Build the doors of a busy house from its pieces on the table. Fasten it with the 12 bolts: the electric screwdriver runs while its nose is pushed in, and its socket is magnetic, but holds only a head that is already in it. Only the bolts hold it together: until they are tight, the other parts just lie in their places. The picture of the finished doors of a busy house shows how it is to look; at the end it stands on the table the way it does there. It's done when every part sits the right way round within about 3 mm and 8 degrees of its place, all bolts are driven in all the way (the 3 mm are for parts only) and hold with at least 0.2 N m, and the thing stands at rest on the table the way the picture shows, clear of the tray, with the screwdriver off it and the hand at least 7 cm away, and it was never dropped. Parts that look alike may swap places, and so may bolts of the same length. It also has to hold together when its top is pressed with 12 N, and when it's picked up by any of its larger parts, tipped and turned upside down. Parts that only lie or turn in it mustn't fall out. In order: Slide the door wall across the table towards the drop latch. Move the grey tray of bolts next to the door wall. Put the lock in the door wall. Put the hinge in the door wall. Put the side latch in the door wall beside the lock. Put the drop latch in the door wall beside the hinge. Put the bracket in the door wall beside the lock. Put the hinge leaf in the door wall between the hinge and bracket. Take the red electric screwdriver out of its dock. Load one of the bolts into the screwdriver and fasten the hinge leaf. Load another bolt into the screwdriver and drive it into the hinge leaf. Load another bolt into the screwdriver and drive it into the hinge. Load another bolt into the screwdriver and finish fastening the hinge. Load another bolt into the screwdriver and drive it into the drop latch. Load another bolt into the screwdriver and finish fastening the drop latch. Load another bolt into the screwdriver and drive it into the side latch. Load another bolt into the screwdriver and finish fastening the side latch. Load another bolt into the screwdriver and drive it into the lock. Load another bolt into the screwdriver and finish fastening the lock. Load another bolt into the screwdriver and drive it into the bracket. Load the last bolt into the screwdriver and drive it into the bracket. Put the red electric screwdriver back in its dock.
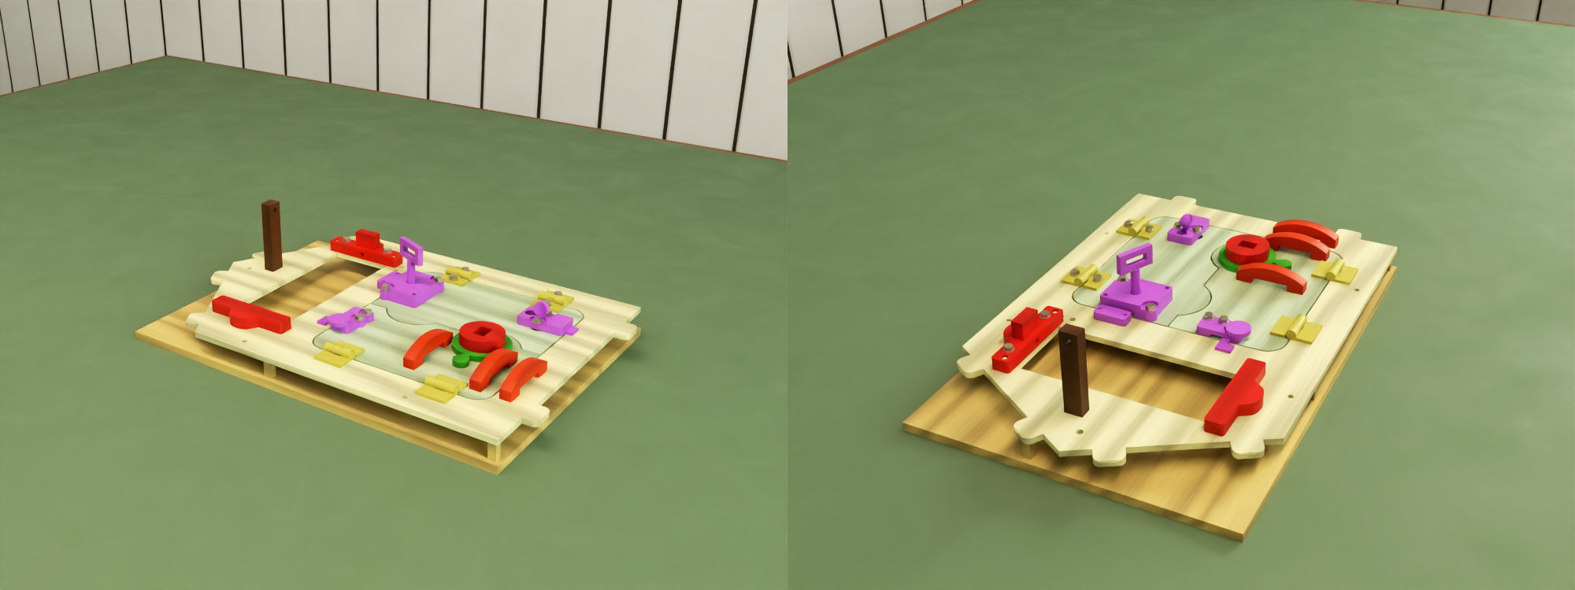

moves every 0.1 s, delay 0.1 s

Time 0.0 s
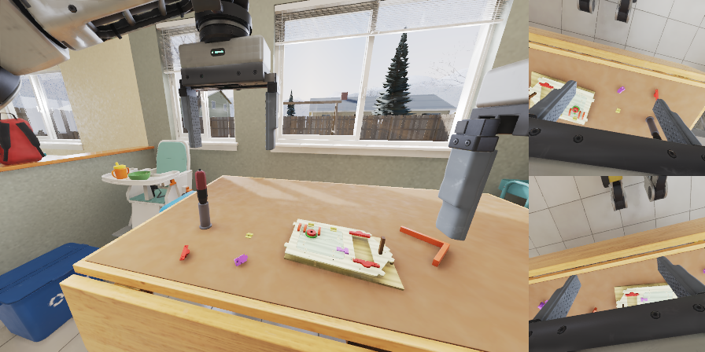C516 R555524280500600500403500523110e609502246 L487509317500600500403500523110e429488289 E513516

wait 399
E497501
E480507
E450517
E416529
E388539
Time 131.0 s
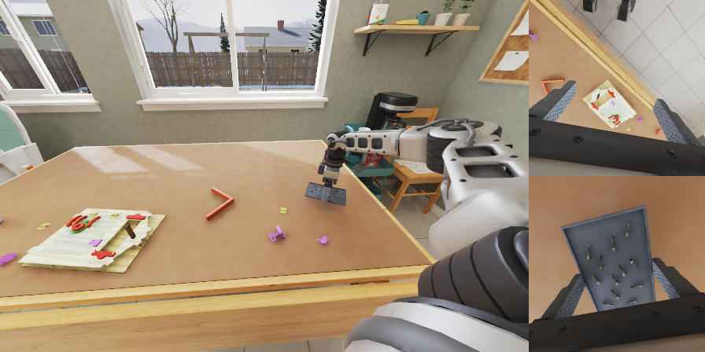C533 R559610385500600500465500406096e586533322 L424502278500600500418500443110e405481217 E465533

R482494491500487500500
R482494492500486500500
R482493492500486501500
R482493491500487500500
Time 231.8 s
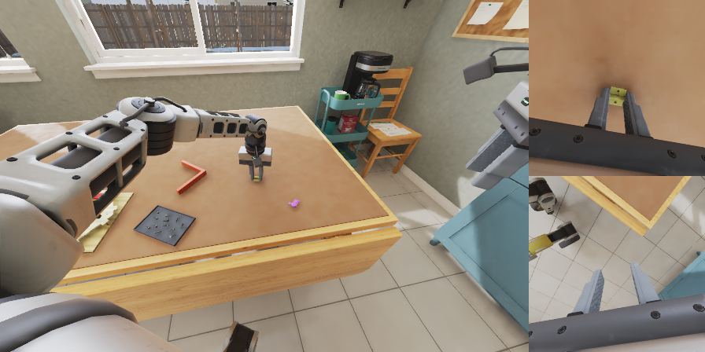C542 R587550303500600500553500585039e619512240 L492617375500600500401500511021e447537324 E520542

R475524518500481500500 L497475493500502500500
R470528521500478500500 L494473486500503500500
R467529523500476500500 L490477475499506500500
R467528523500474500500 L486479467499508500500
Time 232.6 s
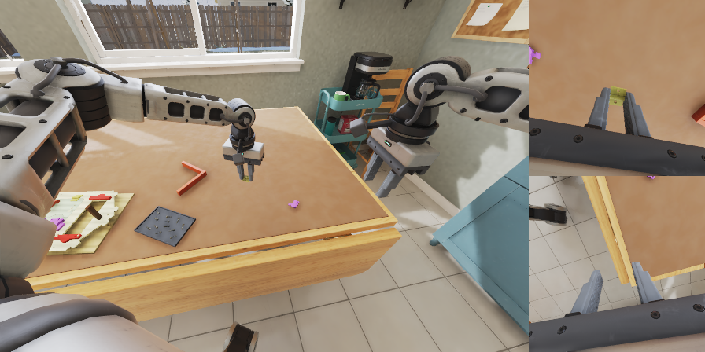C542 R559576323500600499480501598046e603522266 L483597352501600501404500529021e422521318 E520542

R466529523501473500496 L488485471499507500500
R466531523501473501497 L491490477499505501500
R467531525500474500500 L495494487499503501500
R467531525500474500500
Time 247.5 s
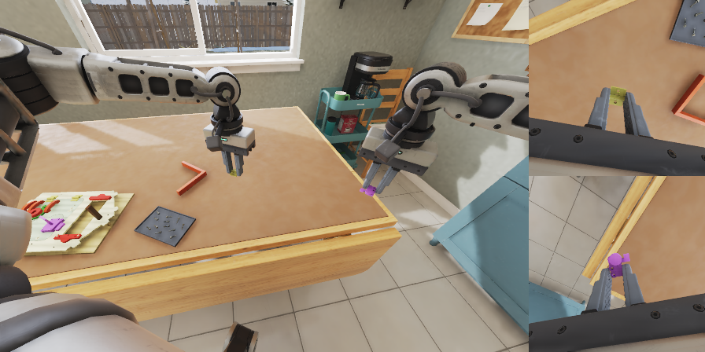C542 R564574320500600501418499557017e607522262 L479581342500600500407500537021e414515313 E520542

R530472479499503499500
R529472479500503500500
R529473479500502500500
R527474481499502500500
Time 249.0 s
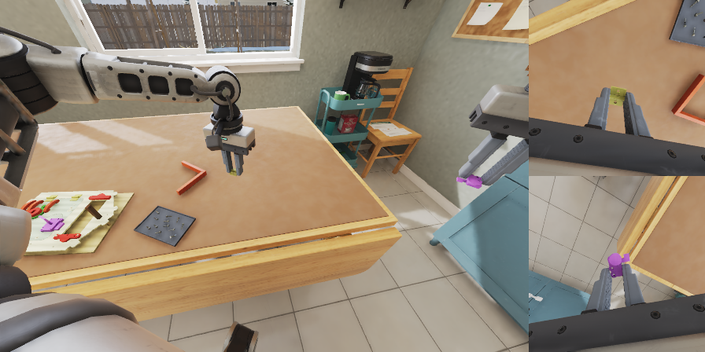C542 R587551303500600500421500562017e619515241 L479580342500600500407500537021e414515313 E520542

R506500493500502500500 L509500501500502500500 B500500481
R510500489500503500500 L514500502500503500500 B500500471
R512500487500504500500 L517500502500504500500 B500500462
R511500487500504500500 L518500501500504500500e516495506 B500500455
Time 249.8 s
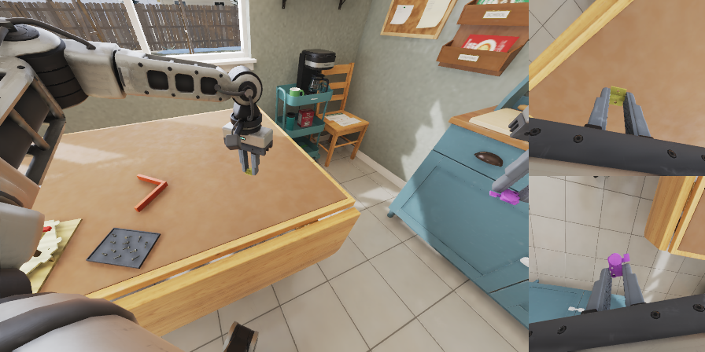C542 R594551295500600501428500569017e622517235 L491580343501600500411500546021e421513315 E520542

R507500491499502500500 L512500500500503500500 B500500425
R506499493499502500500 L509500500500502500500 B500500422
R504499494500502500500 L507500500500502500500 B500500420
R503500495 L505499500 B500500419
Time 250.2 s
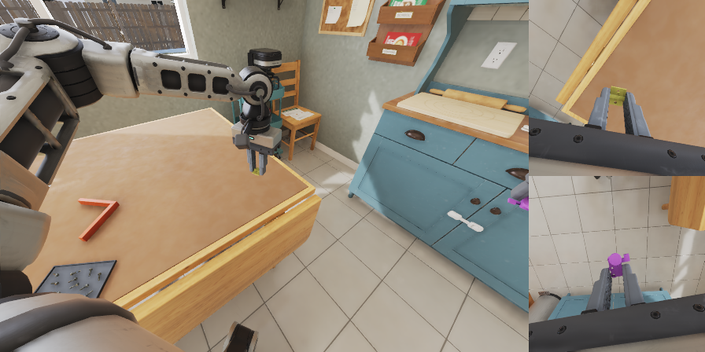C542 R597551291500600500430500572017e624518232 L495581343500600500413500549021e425513316 E520542

L503499500 B500500420
L501500500 B500500421
R498500501 L499500500 B500500424
R498500503 L496500500 B500500428
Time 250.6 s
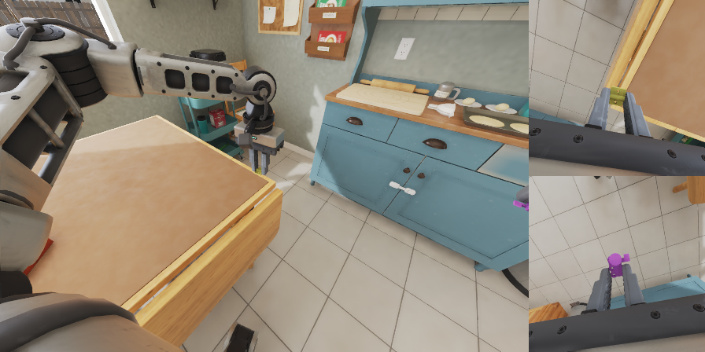C542 R598551290500600500431500572017e624518230 L497580343500600500413500550021e426513317 E520542

R496500505500499500500 L493500500500499500500 B500500433
R495500506500498500500 L491500500500498500500 B500500438
R494500508500497500500 L490500500500497500500 B500500445
R493500510500497500500e496494509 L488500499500497500500 B500500453
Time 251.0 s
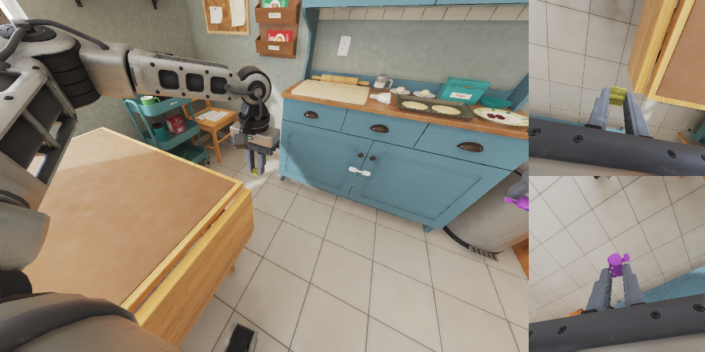C542 R596551293500600500429500570017e623517230 L493580343500600500412500547021e426514318 E520542

R492500511500497500500 L486500499500497500500 B500500461
R490499512500497500500 L485500499500496500500 B500500470
R489500513500496500500 L484500499500496500500 B500500479
R489500513500496500500 L482501499500496500500e485498493 B500500488
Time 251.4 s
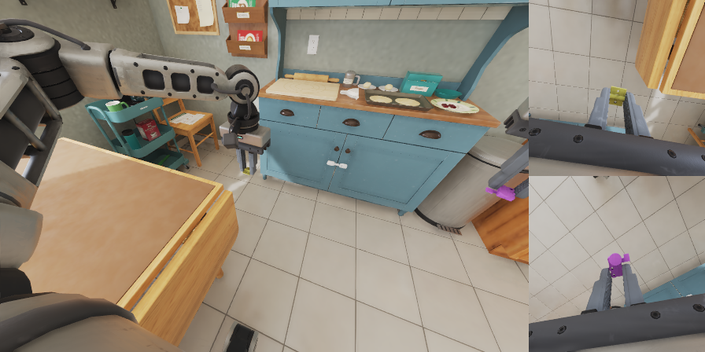C542 R592551298500600500425500567017e621515235 L487580343500600500410500543021e420514316 E520542

R488500513500496500500 L482500499500496500500 B499500496
R489500512500496500500 L484499498500497500500 B494500500
R492500509 L488500499500497500500 B487500501
R496499504501499500500 L494500498 B479500500
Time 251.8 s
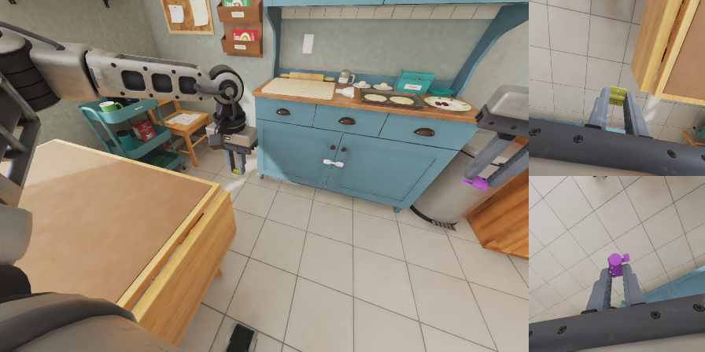C542 R588551303500600500422500563017e619514240 L480580342500600500407500538021e414514313 E520542

R498499501 L498499499 B472500500
B465500500
B459500500
B454500500
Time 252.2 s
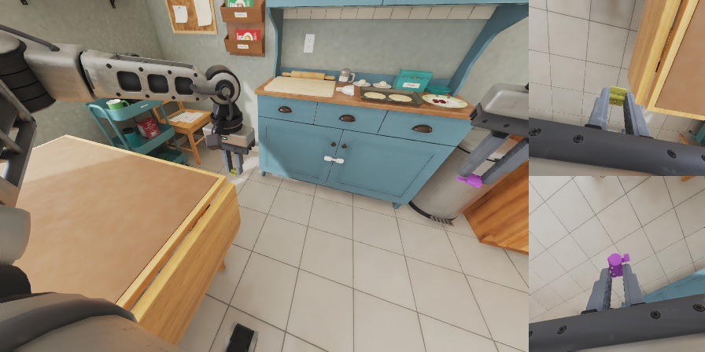C542 R587550303500600501422500562017e620514243 L479580342500600500407500537021e415514315 E520542

B448500500
B443500500
B439500500
B436500500
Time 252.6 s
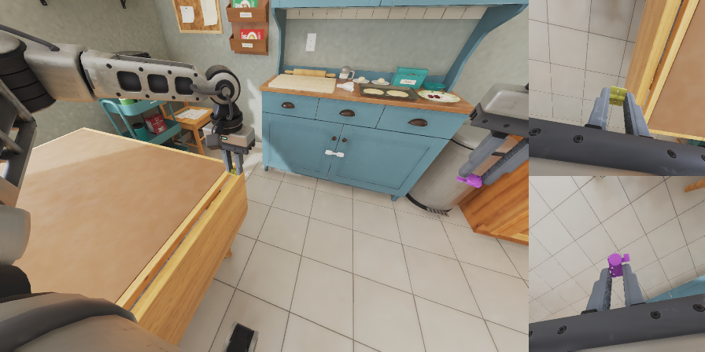C542 R587550303500600501422500562017e620514244 L479580342500600500407500537021e415514316 E520542

B433500500
B430500501
L499500499 B429500501
L500500499 B428500500
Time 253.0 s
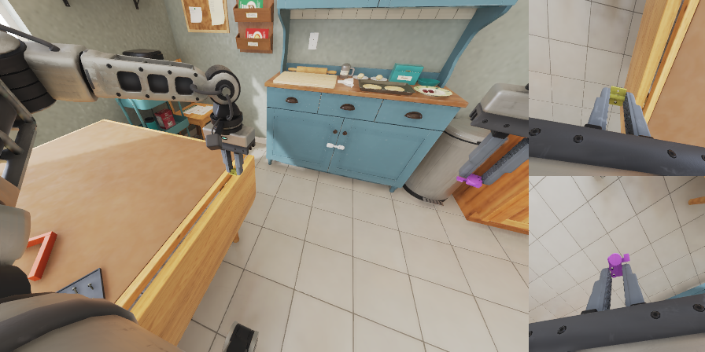C542 R587550303500600501422500562017e619514241 L479580342500600500407500537021e414514313 E520542

B428500500
B429500500
B431500500
B434500500
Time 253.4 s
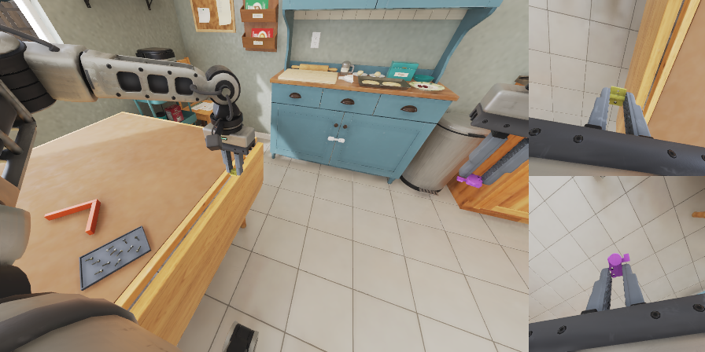C542 R587550303500600501422499562017e620514245 L479580342500600500407500537021e415514317 E520542

B437500500
B440500501
B444500501
B449500500
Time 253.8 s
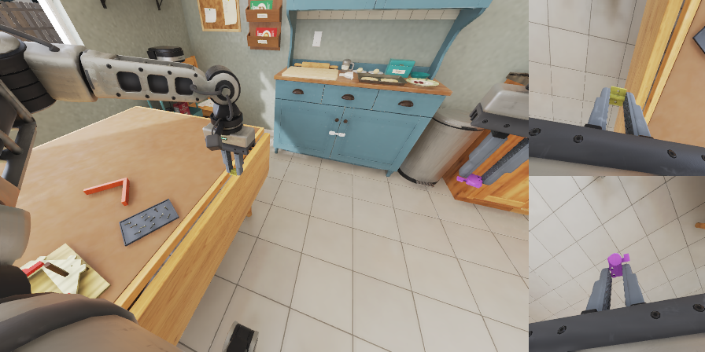C542 R587550303500600501422499562017e620514244 L479580342500600500407500537021e415514316 E520542

L500500501 B455500500
B461500500
B467500500
B474500500
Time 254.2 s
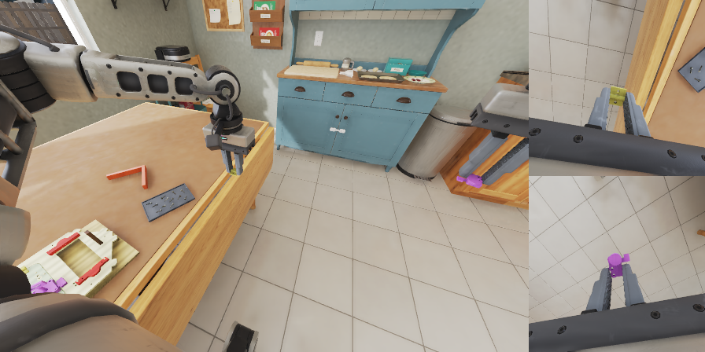C542 R587550303500600501422499562017e620514243 L479580342500600500407500537021e415514315 E520542

B481500500
B488500500
hold
R500500501499499500500 L499500500 B500500503
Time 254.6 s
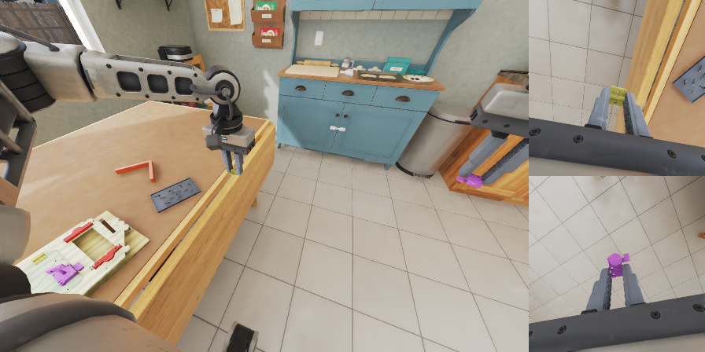C542 R587550303500600501422499562017e619514242 L479580342500600500407500537021e414514313 E520542

R498501503 L497501500500499500500 B501500509
R494500506500498500500 L492500499500498500500 B500500517
R492499508500497500500 L488500498500497500500 B499500524
R491500509500497500500 L487500498500497500500 B499500530
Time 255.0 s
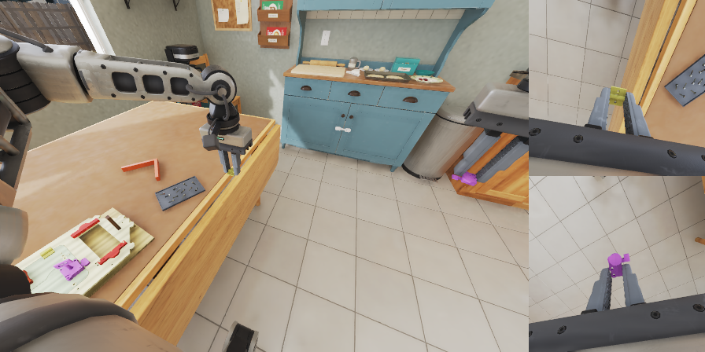C542 R585550306500600500420500560017e617513244 L476580341500600500406500535021e411514312 E520542

R491501509500497500500 L488500498500498500500 B500500535
R491500508501498500500 L488500498500498500500 B500500541
R491499508501498500500 L488501498500497500500 B500500548
R491499508500497500500 L488500497500497500500 B500500554
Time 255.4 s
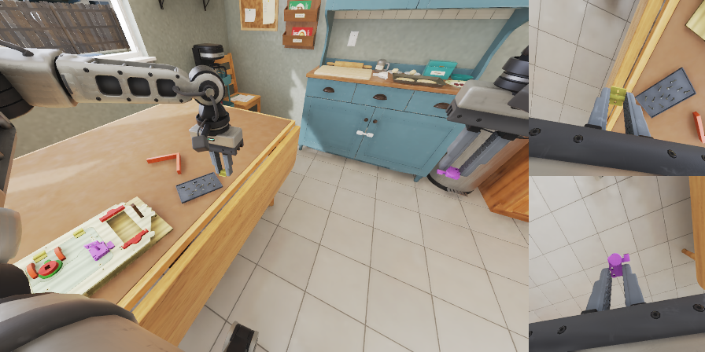C542 R582550309500600500418499557017e616513245 L472580341500600500405500532021e409515311 E520542

R491500508500497500500 L488500497500497500500 B500500558
R492501507500497500500 L490500498 B500500563
R493500506 L491500498500498500500 B500500567
R494500506500498499500 L491500498500498500500 B500500571
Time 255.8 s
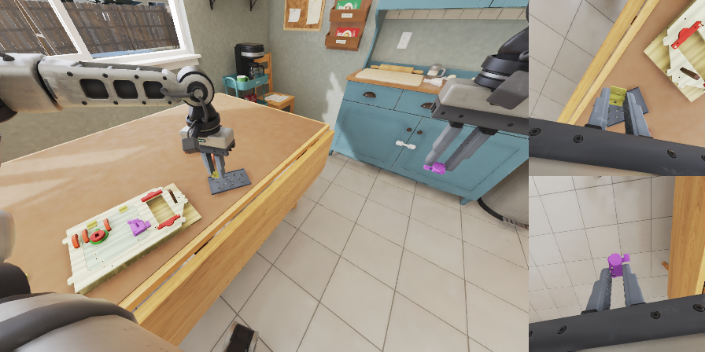C542 R578550312500600500416500554017e614513248 L467580340500600500404500528021e405516309 E520542

R494500505 L492500497500498501500 B500500574
R494500505500498500500 L492500498500498501500 B500500578
R495500504 L493500498500498500500 B500500580
R495500503501499500500 L495500498 B500500582
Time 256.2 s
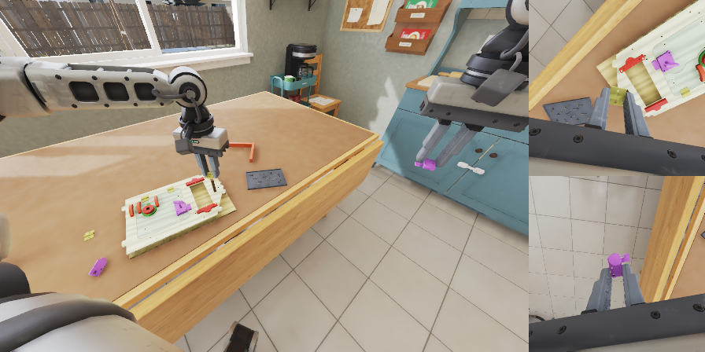C542 R575550314500600500414500551017e612512250 L463580339500600500403500525021e403517308 E520542

R496500503501499500500 L496499499500499500500 B500500583
R497500502500499500500 L497499499 B500500584
R498500501 L498500499 B500500584
B500500584
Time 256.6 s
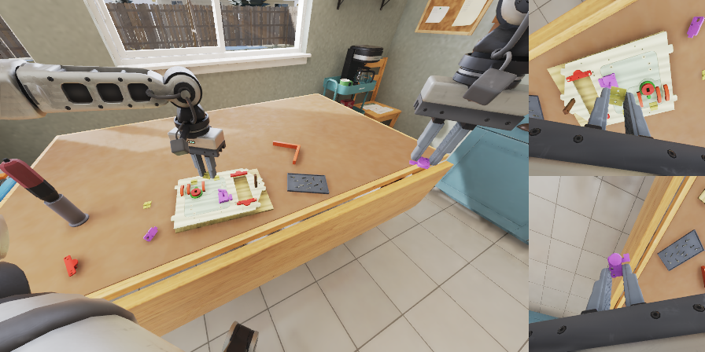C542 R574550315500600500414500550017e611512252 L462580338500600500403500524021e401518306 E520542

B500500583
R501500500 B500500582
R502500499 L502500501 B500500580
R503500498 L503500501 B500500577
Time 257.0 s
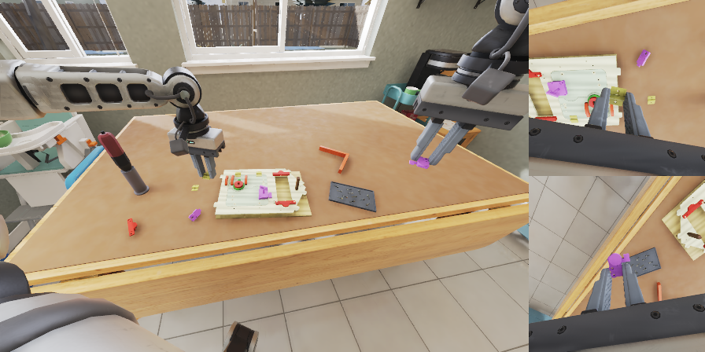C542 R574550315500600500414500550017e610512255 L462580338500600500403500524021e399518303 E520542

R503500497500501500500 L504500501500501500500 B500500574
R504500496 L505500501 B500500571
R505500496500501500500 L506500502500502500500 B500500567
R506499496500502500500 L507500502 B500500562
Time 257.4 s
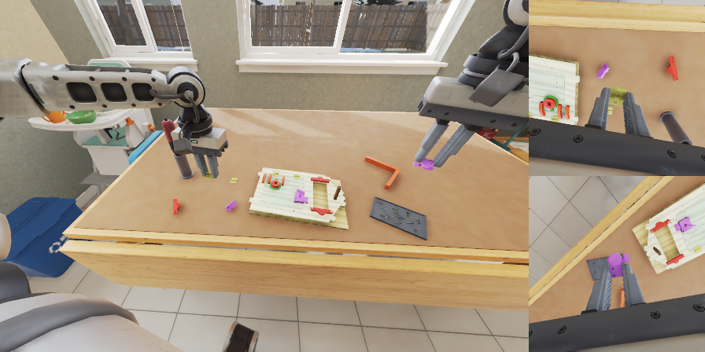C542 R576550314500600500414500551017e612512251 L464580339500600500403500525021e402518307 E520542

R506500495500502500500 L508500502500502500500 B500500558
R506500494500502500500 L509500502500502500500 B500500553
R507500494500503500500 L509500502500502500500 B500500547
R508500493 L510500502500502500500e510494506 B500500541
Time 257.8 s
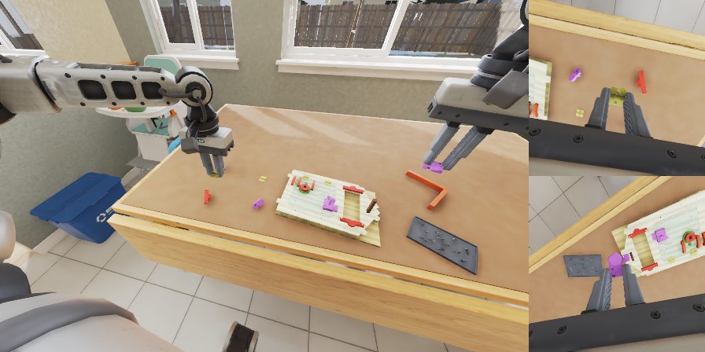C542 R578550312500600500416500554017e613513250 L467580340500600500404500528021e404517308 E520542

R509500492500502500500 L511499502500503500500 B500500535
R509500492500503500500 L512499503500503500500 B500500529
R509500492500503500500 L512500503500503500500 B500500522
R509500491500503500500 L512500502500503500500 B500500516
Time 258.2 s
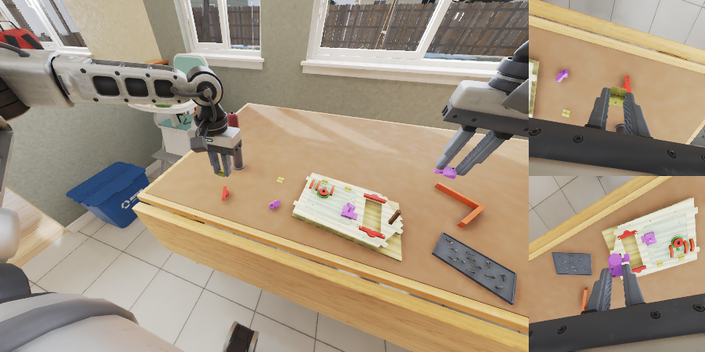C542 R582551309500600500418500557017e615513247 L472580341500600500405500532021e408515310 E520542

R509500491500503500500 L512500502500503500500 B500500509
R509500491500503501500e506498488 L513500502500503500500
R509500491500503501500 L512500502500503500500
R506500493500502500500 L509500501
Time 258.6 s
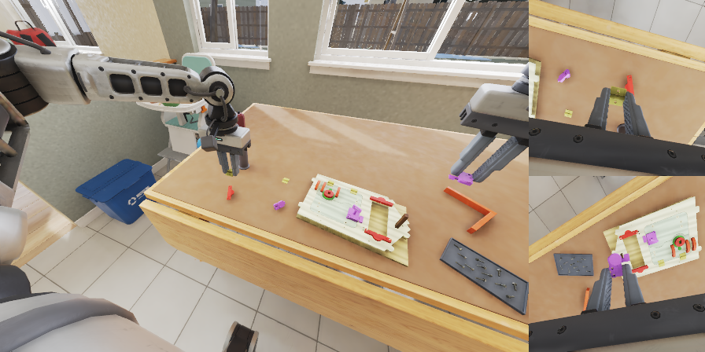C542 R586551305500600500421500561017e618514243 L477580342500600500407500536021e411515312 E520542

R503500497 L505500501
hold
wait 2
R500500500
hold
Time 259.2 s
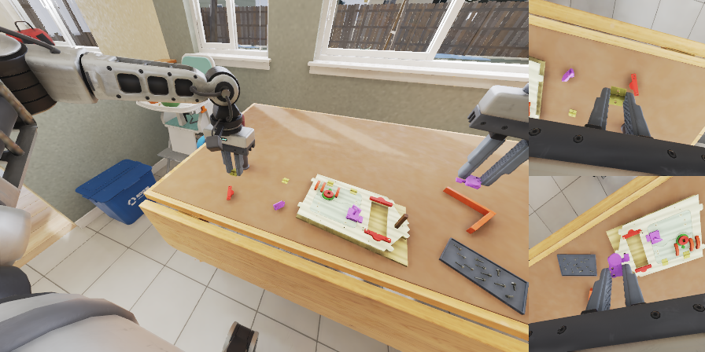C542 R587551303500600500421500562017e619514241 L479580342500600500407500537021e414514313 E520542

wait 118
L501500500
L511504498500501500500
L524508496
L535512494500502500500
L542514492500503500500
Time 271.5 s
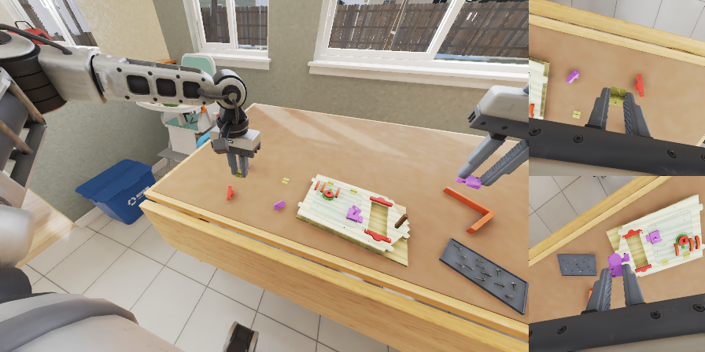C542 R587551303500600500421500562017e619514241 L484582341500600500407500538021e418515315 E520542

L546516491500503500500
L547516492501503500500e544503511
L545515492501503499500
L544514492500503499500
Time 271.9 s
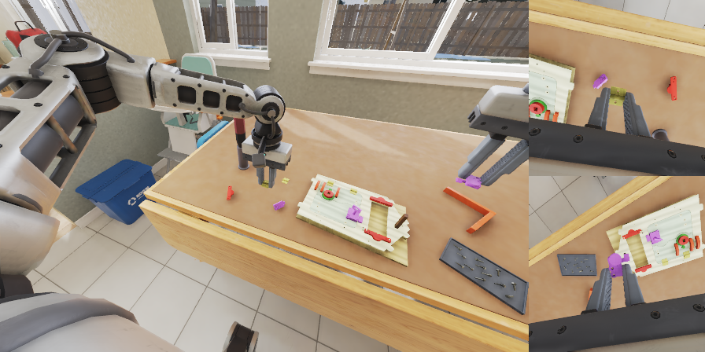C542 R587551303500600500421500562017e619514241 L504589338500600500409500542021e436516321 E520542

L544514492500503499500
L545515491500503500500
L544516490501503500500
L543517491501503500500
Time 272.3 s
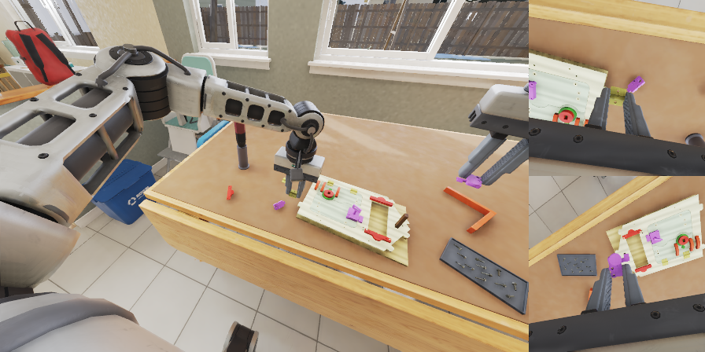C542 R587551303500600500421500562017e619514241 L523595334500600500411500546021e454520323 E520542

L536519493500502499500
L527521495500502499500
L514522498e517511496
L505520499
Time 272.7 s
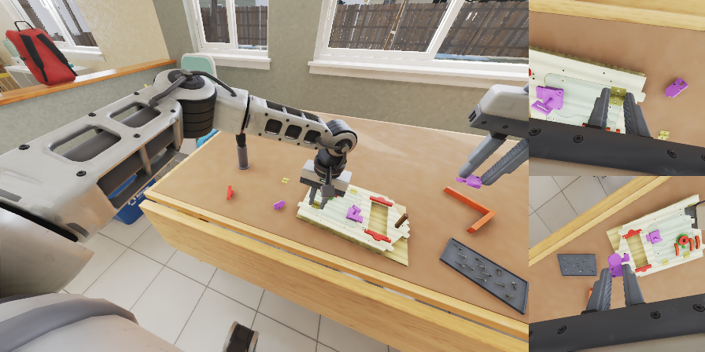C542 R587551303500600500421500562017e619514241 L539603331500600500413500549021e470527320 E520542

L501513500
hold
hold
hold
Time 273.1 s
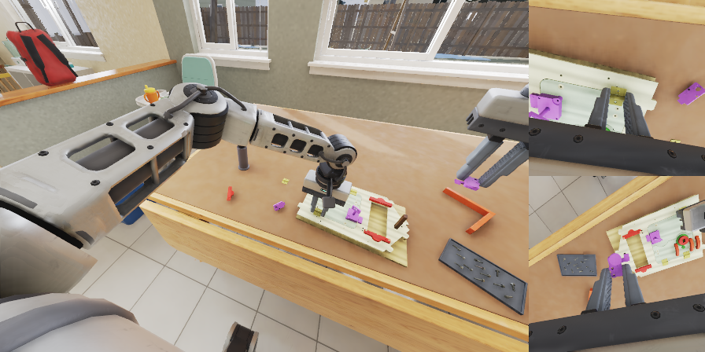C542 R587552303500600500421500562017e619514241 L540610330501600500413500549021e472531320 E520542

hold
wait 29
L500502500500500500505
L500505500
L501507500
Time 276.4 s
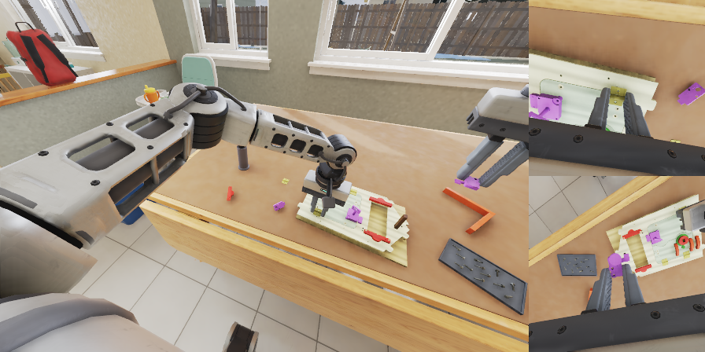C542 R587552303500600500421500562017e619514241 L540611330500600500413500549021e472531320 E520542

L502507500
L501505500
L500504501
L500503501
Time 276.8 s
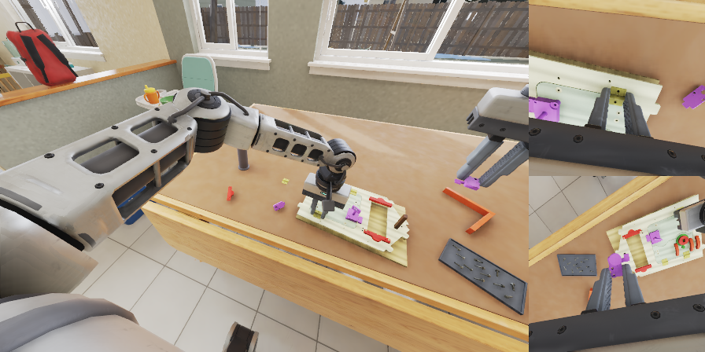C542 R587552303500600500421500562017e619514241 L541613330500600500413500549021e473533320 E520542

hold
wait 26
L500503500500500500514
L500503500500500500509
hold
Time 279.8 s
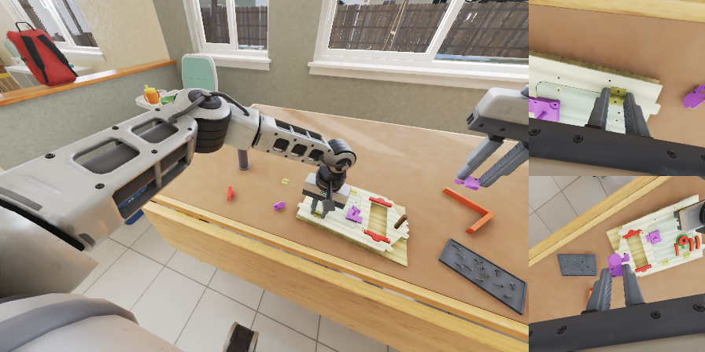C542 R587552303500600500421500562017e619514241 L541613330500600500413500549022e474533320 E520542

hold
hold
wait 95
R499505504500507500500 L499495499
R498511509500518500500 L499484499
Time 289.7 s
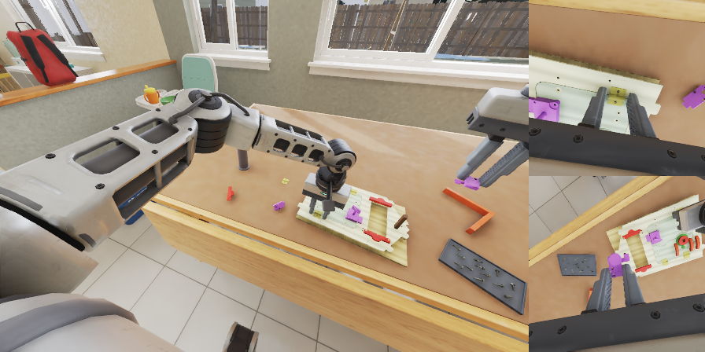C542 R587552303500600500421500562017e619514241 L541613330500600500413500549030e474533319 E520542

R496517512500528500500 L492475501500499500500
R494521514500536500500 L482473503500498500500
R494523516500540500500 L470479507500497500500
R494523518500542500500 L460488509500495500500
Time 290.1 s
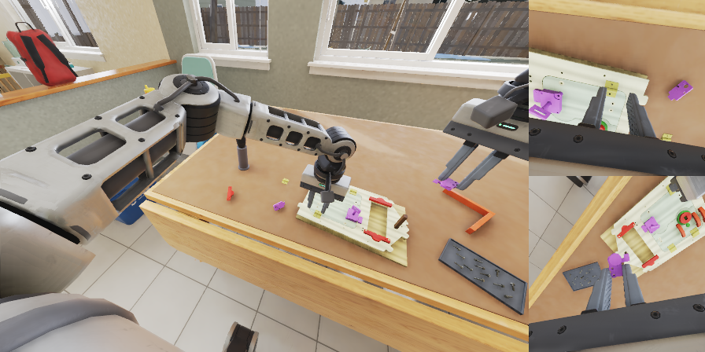C542 R585559308500600500451500587017e617516245 L537604331500600501412500548030e468527321 E520542

R494524518500543500500 L454493510499495500500
R494524517501543500500 L453494509499495500500
R494525517501543500500e492504513 L453494509500495501500e457490499
R494526519500543500500 L453493509500495501500
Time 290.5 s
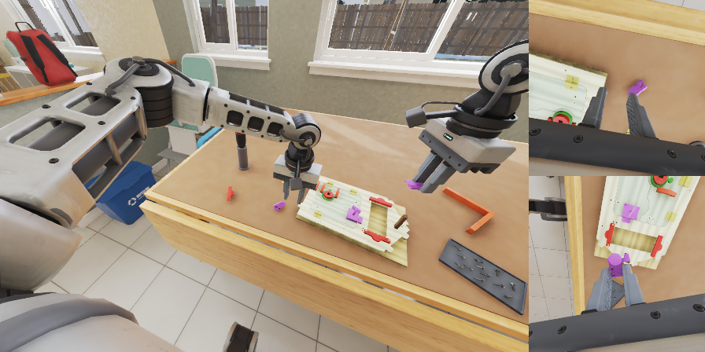C542 R583569316500600500513500599017e615519251 L518600335501600500409501542030e450523323 E520542

R494526519500543500500 L453493508499495500500
R494526519500543500500 L453493507499495500500
R494525519501543500500 L454492507500495501500
R494525518501543500500 L455492508500495501500e463495487
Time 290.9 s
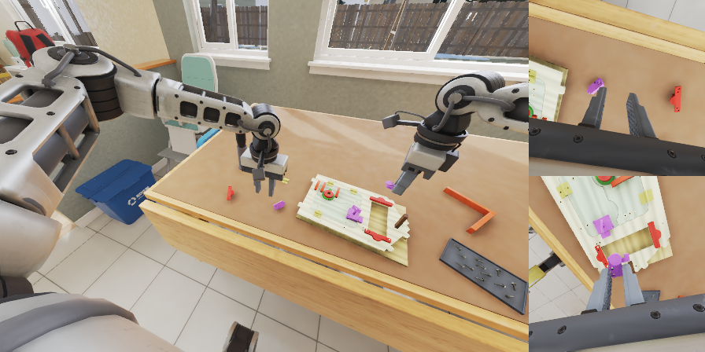C542 R580580324499600499570501571017e610522259 L497596338501600500406501535030e430519321 E520542

R493524517500543500500 L462494507499496500500
R493523516500543500500 L471496506499497500500
R494524516500543500500 L482499504500498501500
R494525517500543500500
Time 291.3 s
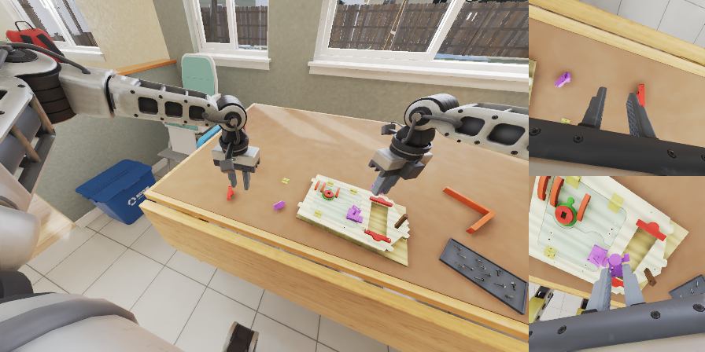C542 R577590332499600500599501514017e605527265 L481593341501600500404501529030e416519315 E520542

R495528517501538500500
R496530514501532500500
R497528509500521500500
R498523505
